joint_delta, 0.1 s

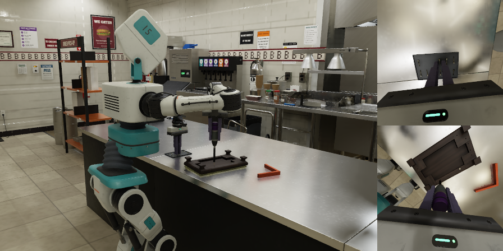R joints 99 51 -90 116 -81 94 19, 403 -209 190, 0 0 -100, 71 -70 0, 33. L joints 80 40 -99 106 -101 78 -19, 426 166 21, 0 0 -100, -100 -6 0, 12. Torso joints 326. Base. Camera -669 -1424 588, 58 79 -20, 80 -60 0

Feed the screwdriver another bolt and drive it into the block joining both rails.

R494499498499494495499467 L496499498498495496500500 B500500500
